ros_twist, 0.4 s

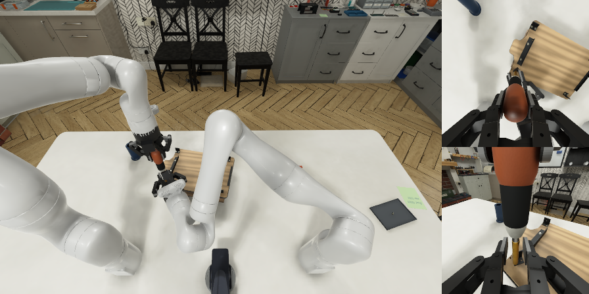R 329 216 899, 83 48 -30, 50 -87 0, 26. L 339 220 1024, 0 0 -100, 22 -97 0, 34. Camera -84 -1 1581, 63 -1 -77, -1 -100 0

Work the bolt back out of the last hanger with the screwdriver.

right_twist: {linear: {x: 0.000, y: 0.000, z: 0.000}, angular: {x: 0.00, y: 0.00, z: 0.00}}
right_gripper: {position: 0.026}
left_twist: {linear: {x: 0.000, y: 0.000, z: 0.000}, angular: {x: 0.00, y: 0.00, z: 0.00}}
left_gripper: {position: 0.000}
